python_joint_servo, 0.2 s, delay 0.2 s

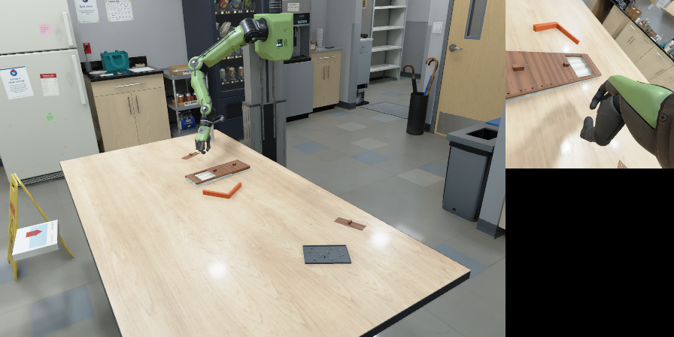R joints -42 52 89 -31 87, 227 -526 61, -2 2 -100, 70 -72 -2, 8, tips 18 30 107, 18 63 108, 7 43 74, -10 40 66. Torso joints 858. Base. Camera 2054 -1092 778, -84 38 -40, 43 90 -4
arm.servo_j([-0.735, 0.901, 1.546, -0.539, 1.516])
arm.gripper.move(0.008)
arm.move_thumb(0.018, 0.030, 0.107)
arm.move_index(0.018, 0.063, 0.108)
arm.move_middle(0.007, 0.043, 0.074)
arm.move_ring(-0.010, 0.040, 0.066)
torso.move(0.858)
base.move(0.000, 0.000, 0.000)

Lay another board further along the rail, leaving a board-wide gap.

arm.servo_j([-0.806, 0.937, 1.524, -0.516, 1.629])
arm.move_ring(-0.010, 0.041, 0.066)
base.move(0.000, 0.000, -0.207)
